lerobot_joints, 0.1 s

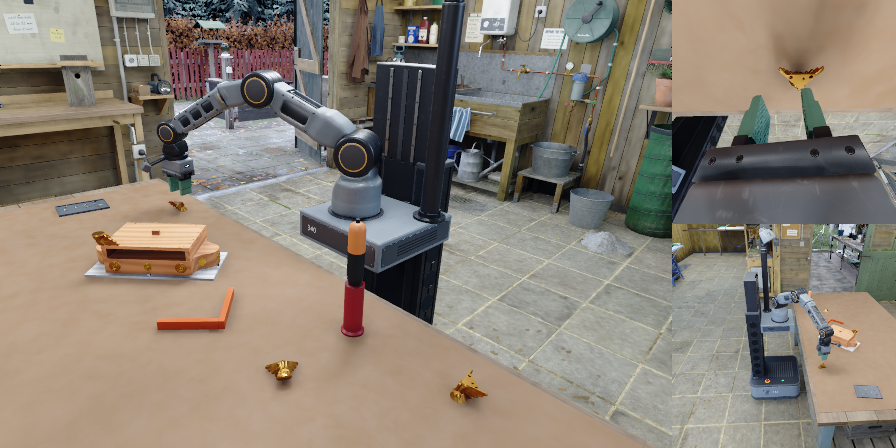R joints 61 55 65 -3 59 -71, 336 -518 84, -4 -3 -100, 20 -98 2, 41. Torso joints 458. Base. Camera 922 816 549, -64 -66 -39, -73 69 3
{"j1.pos": 61.2, "j2.pos": 55.1, "j3.pos": 65.4, "j4.pos": -2.8, "j5.pos": 58.6, "j6.pos": -70.9, "grip.pos": 44, "t1.pos": 458.1, "forward.pos": 0.0, "left.pos": 0.0, "turn_left.pos": 0.0}

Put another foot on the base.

{"j1.pos": 63.9, "j2.pos": 60.3, "j3.pos": 60.0, "j4.pos": -1.6, "j5.pos": 60.1, "j6.pos": -66.8, "grip.pos": 47, "t1.pos": 458.1, "forward.pos": 0.0, "left.pos": 0.0, "turn_left.pos": 0.0}
